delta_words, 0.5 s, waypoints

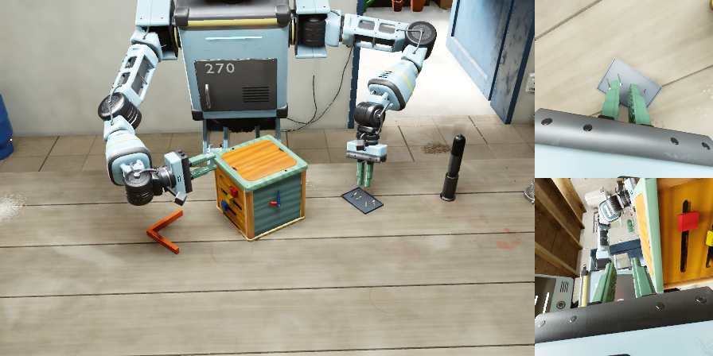R -168 805 1241, 84 -1 54, 1 100 1, 24. L 277 969 1364, -5 95 -32, -80 16 58, 14. Base. Camera 1049, -1 57 82, 100 2 0

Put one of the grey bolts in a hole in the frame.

L right 9 down 9 near 3 tipnear 19 ccw 20 tipleft 14 B500500500
